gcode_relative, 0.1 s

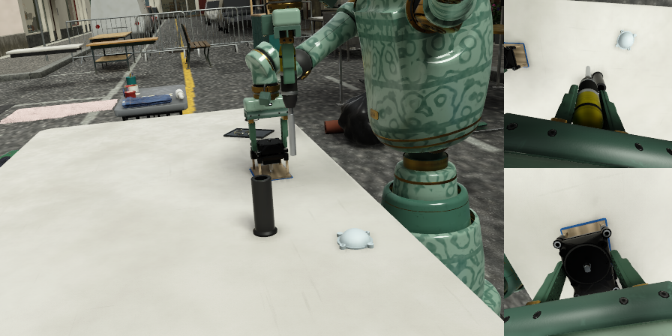R 480 118 82, 1 1 -100, 100 2 1, 67. L 481 410 291, 1 0 -100, 18 98 0, 31. Base. Camera 680 1366 428, -11 -95 -31, -99 14 -8

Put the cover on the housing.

T1 G91 G1 X0.0 Y0.0 Z-0.9 A0.0 B0.0 C0.0 S57.1
T2 G91 G1 X0.0 Y0.0 Z0.0 A0.0 B0.0 C0.0 S21.2
